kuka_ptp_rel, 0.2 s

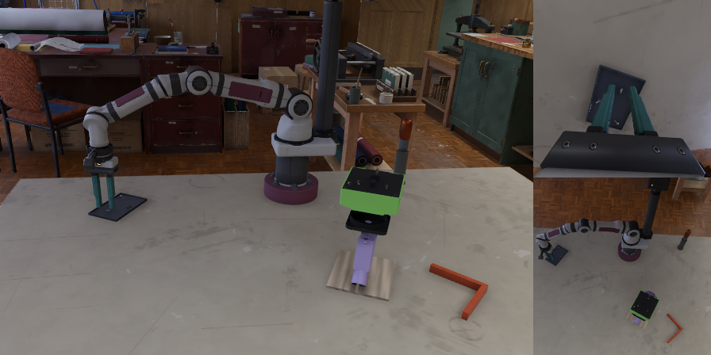R joints 79 69 47 -21 76 95, 101 -548 34, 0 -1 -100, -26 -96 1, 26. Camera 1390 -289 674, -91 14 -40, 14 99 3

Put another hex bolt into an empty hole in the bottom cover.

PTP_REL {A1 0.01, A2 0.45, A3 -0.07, A4 0.16, A5 -0.47, A6 0.67}
GRIP(19.0)
